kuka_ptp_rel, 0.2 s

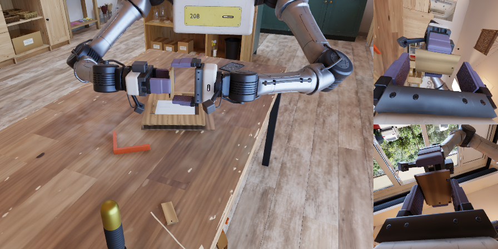R joints 38 38 -43 99 -48 51 -74, 514 -91 338, 1 100 0, -100 1 1, 54. L joints 54 26 -68 94 140 -32 11, 514 -67 337, -2 -100 0, 0 0 100, 94. Torso joints 416. Base. Camera 1253 56 650, -85 -11 -51, -13 99 0

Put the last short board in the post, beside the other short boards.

R: GRIP(49.6)
L: PTP_REL {A1 0.10, A2 -0.25, A3 -0.12, A4 -0.04, A5 -0.16, A6 0.22, A7 0.17}
